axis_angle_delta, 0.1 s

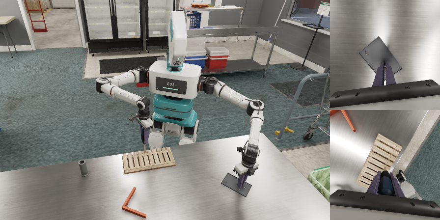R 413 -83 147, 0 0 -100, -64 -77 -1, 30. L 464 512 17, 0 0 -100, -66 75 0, 6. Base. Camera 1360 302 1035, -80 -22 -55, -28 96 3

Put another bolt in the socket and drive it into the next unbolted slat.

right position: 0.0 0.0 -0.1; gripper: 0.0
left position: -0.1 -0.1 0.3; gripper: 0.0
base: 0.0 0.0 0.0
